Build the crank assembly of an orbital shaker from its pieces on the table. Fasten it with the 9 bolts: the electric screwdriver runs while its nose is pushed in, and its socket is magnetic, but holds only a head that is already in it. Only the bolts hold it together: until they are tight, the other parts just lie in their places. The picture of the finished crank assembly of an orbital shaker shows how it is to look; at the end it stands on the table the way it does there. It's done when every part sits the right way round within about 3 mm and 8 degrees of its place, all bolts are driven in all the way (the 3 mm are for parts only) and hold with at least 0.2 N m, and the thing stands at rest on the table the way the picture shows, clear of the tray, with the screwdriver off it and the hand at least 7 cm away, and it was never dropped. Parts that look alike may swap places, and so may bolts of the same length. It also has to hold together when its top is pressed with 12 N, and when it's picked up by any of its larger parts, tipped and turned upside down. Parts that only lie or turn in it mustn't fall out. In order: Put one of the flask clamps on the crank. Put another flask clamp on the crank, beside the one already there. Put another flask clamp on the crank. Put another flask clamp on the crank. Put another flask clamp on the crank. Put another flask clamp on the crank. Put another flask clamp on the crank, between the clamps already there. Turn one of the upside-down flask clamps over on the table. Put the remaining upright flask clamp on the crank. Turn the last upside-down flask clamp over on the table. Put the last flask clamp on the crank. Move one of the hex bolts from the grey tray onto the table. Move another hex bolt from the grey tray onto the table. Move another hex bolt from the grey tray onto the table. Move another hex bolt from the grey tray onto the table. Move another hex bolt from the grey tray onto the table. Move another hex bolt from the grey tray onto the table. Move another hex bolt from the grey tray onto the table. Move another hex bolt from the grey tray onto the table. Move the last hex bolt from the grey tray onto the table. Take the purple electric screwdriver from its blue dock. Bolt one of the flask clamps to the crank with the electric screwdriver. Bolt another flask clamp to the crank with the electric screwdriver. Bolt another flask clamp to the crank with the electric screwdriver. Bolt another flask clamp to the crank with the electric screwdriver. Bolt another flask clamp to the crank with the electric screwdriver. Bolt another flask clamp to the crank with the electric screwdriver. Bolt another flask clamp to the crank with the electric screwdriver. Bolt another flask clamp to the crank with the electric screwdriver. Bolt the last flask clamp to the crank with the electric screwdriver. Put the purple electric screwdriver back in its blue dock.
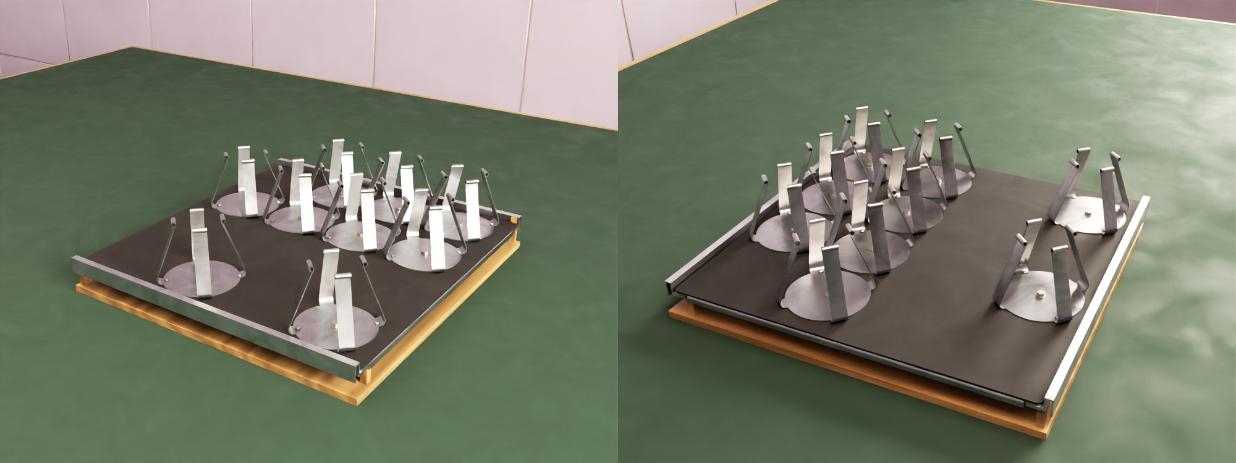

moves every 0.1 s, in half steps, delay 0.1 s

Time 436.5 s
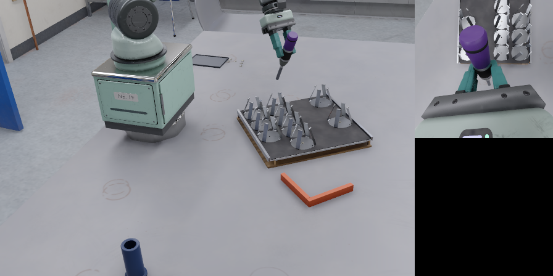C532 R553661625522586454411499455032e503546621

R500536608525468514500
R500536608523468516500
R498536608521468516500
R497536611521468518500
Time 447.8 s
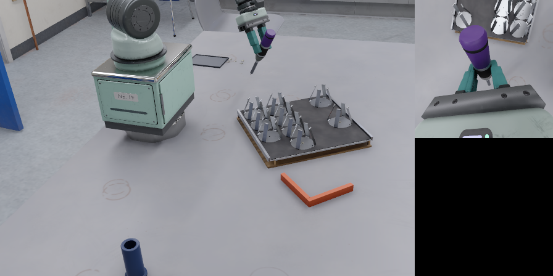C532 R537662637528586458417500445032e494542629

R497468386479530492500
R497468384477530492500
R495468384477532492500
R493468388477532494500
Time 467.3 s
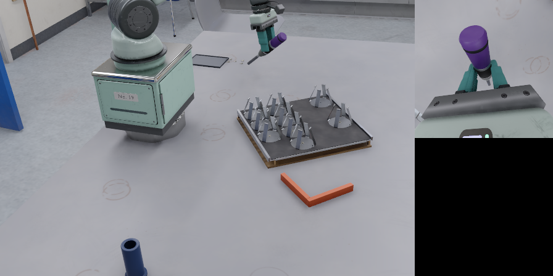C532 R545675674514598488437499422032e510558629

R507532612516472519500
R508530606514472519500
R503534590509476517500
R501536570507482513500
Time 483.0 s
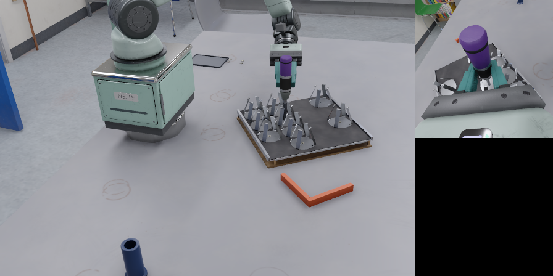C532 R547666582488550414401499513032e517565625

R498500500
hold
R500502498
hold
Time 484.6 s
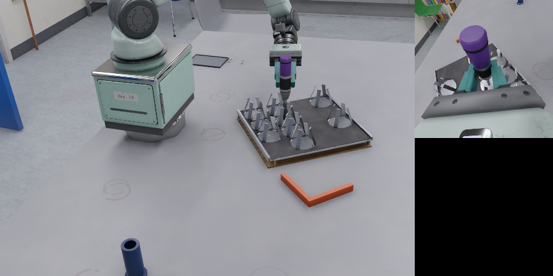C532 R547667582489549414401500513032e517565626

hold
R500504500
R500506500
hold
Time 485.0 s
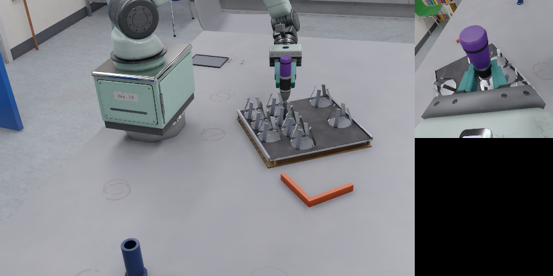C532 R547667582489549414401500513032e517566626

hold
hold
hold
R500506498
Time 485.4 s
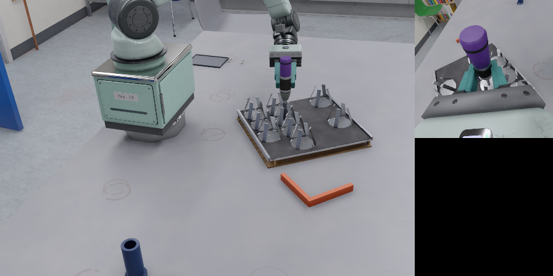C532 R547667582489549414401500513032e517566626

hold
hold
hold
hold
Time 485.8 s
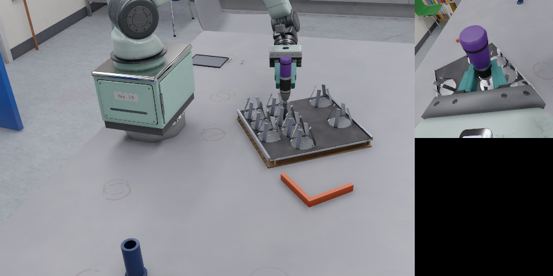C532 R547667582489549414401500513032e517566626

R500506500
hold
hold
hold
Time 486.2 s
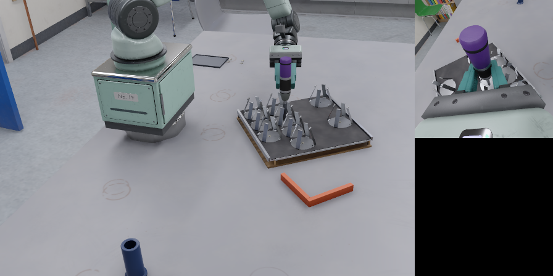C532 R547667582488549414401500513032e517566626

hold
R500506498
hold
hold
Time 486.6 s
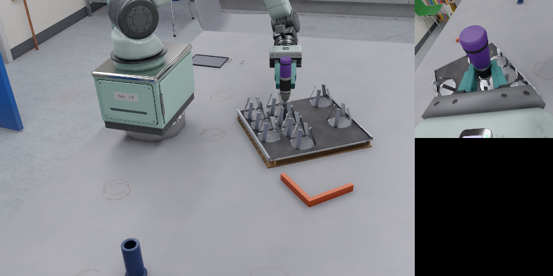C532 R547668582488549414401500513032e517566626

hold
hold
hold
R500506500
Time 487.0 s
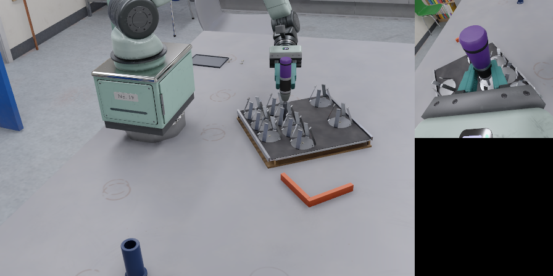C532 R547668582488549414401500513032e517566626

hold
hold
hold
hold
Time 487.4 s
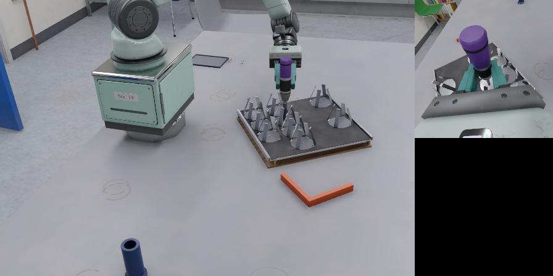C532 R547668582489549414401500513032e517566626

hold
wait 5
R500500498
R500490498
R500478498
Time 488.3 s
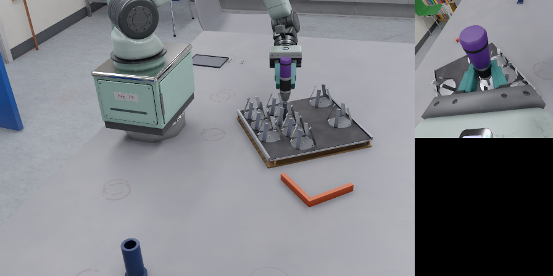C532 R547667582489549414401500513032e517566626

R500466496
R500458496
R500462496
R500470496
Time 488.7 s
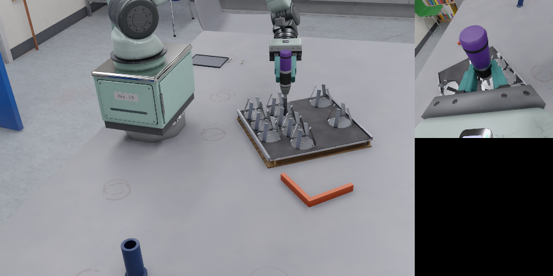C532 R547661581489550414401500513032e515561624

R500482496
hold
hold
hold
hold
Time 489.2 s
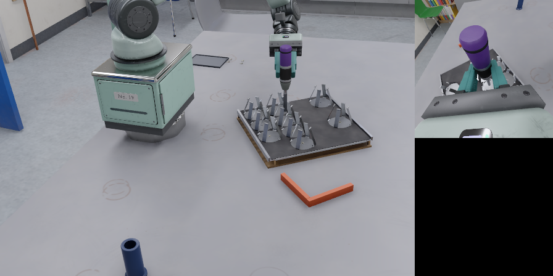C532 R547658581489549414401500513032e513558623

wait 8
R500496502
R500480502
R500460502
R502436500
R502424500
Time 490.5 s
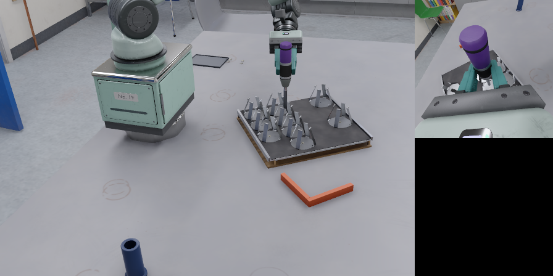C532 R547654581489550414401500513032e512556623

R501434508502498500500
R500458520504494500500
R502488546510486499500
R501510570518478499500
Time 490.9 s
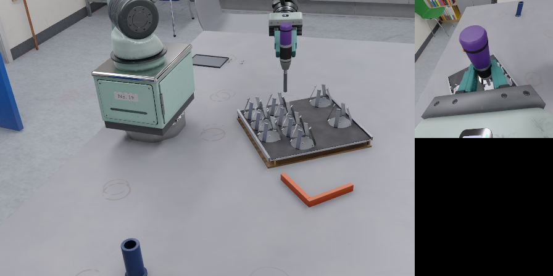C532 R547642583490551415401500511032e505547620

R501528594524472500500
R500538608528468500500
R499544614528466502500
R497544613528466504500
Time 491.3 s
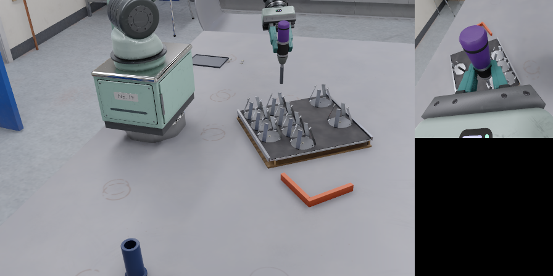C532 R547647600506564423400500492032e500544623

R495544617529466508500
R493542619529466508500
R495542619529466510500
R495540617529466510500
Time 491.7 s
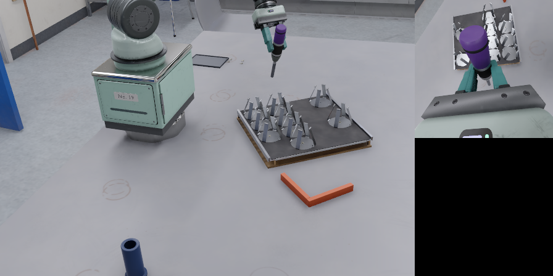C532 R546656624519578440405499469032e498544627

R497540615527466512500
R495542619527466514500
R493542617525466516500
R491542617525466518500
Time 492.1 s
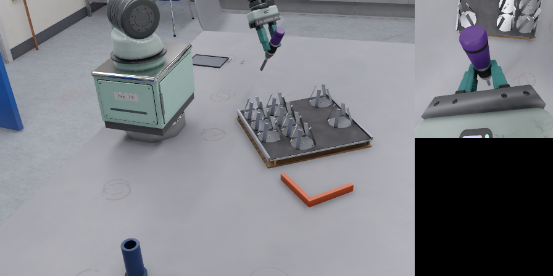C532 R545666651523591465417500445032e502550630

R491540613523466518500
R491538613522466520500
R493536613520466521500
R495536613520466523500
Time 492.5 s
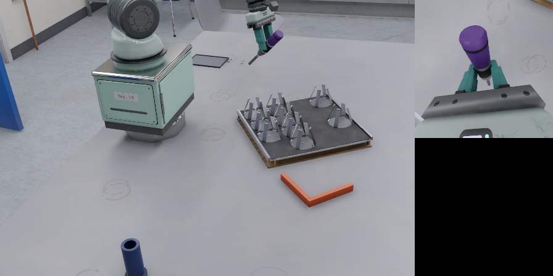C532 R543674674516597484433499426032e509559633

R493538613520466523500
R494540609518466523500
R495540589514472519500
R495540569509480517500
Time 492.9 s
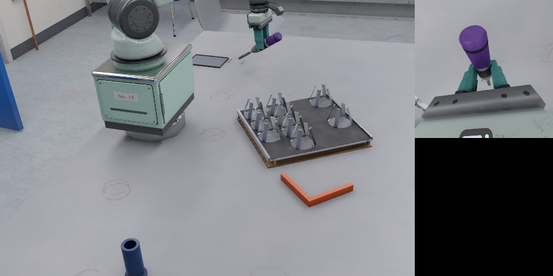C532 R541682696502600498452500412032e517576637

R493536543505488512500
R495530518502494504500
R496518506
hold
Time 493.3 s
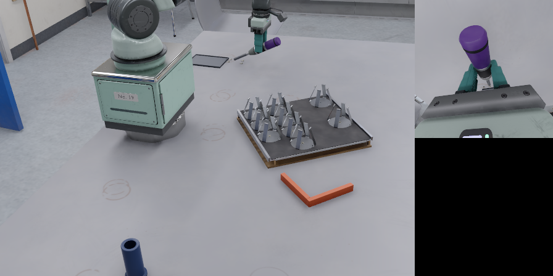C532 R540688704496600502459500409032e518584639

hold
hold
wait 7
R500500500502500502500
R498506500504500506500
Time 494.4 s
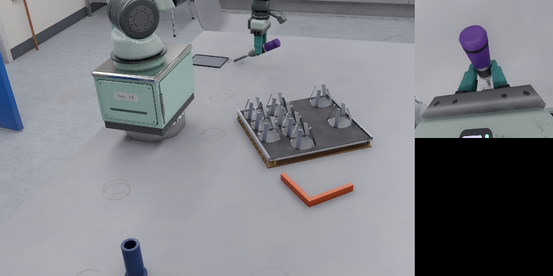C532 R540689704496600502459500409032e518585640

R496514500505500512500
R494522502507500517500
R494526502507502517500
R492520503507502513500
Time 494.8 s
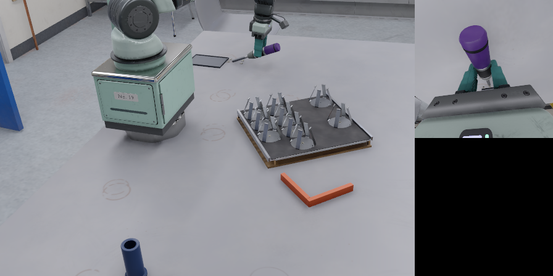C532 R539693704487599506459500409032e521589638

R492512503505500508500
R490504503502500504500
R492500503
R494498502
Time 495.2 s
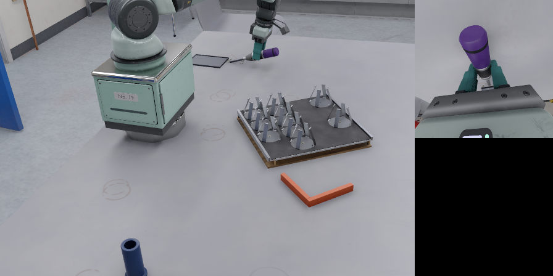C532 R537695705481598509458500409032e523594636

hold
hold
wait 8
R502498498
hold
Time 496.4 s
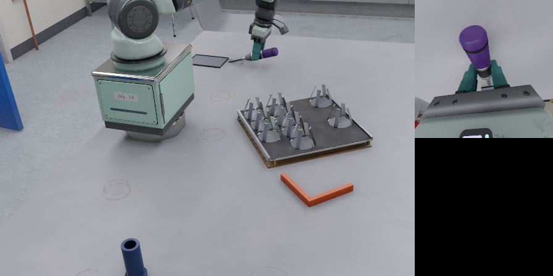C532 R537695705481598509458500409032e523593636

R500500500
R498500502
hold
hold
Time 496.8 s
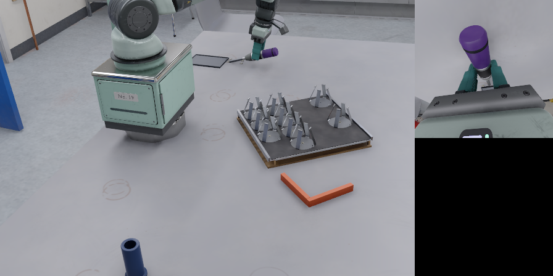C532 R536695705481598509458500409032e523594636

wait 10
R498498500
R496498500
R494498500
R494500502
R494500504
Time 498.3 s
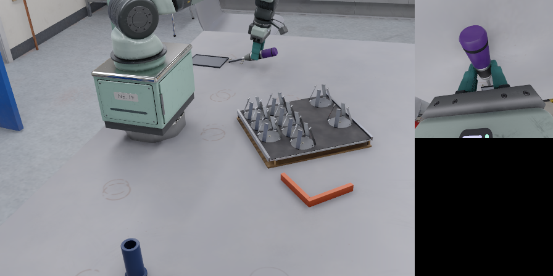C532 R536695705481598509458500409032e522593636

R494500504
hold
hold
hold
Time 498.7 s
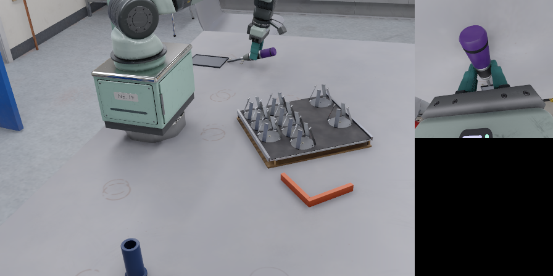C532 R535695706481598509458500409032e522593636

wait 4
R500498500
R506492498498500496500
R510484495497500492500
R514468495493500485500
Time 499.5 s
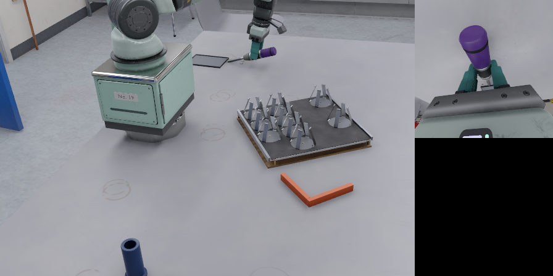C532 R535695705483598508458500409032e522593637

R512456495488500477500
R512444495486500471500
R512444495486500469500
R510454497488500475500
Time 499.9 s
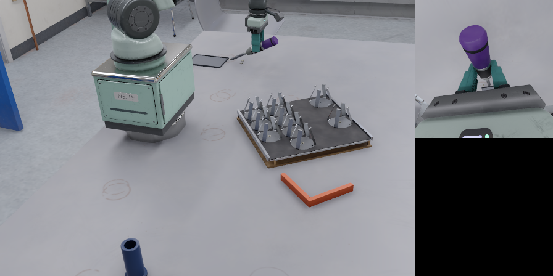C532 R538684704502600499458500409032e515579642

R506468500493500483500
R504484500495500492500
hold
hold
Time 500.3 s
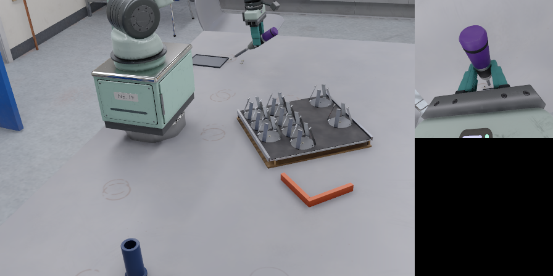C532 R539681704510599495458500409032e511575644

hold
R500498500
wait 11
R500494496500500498500
R499486484498506494500
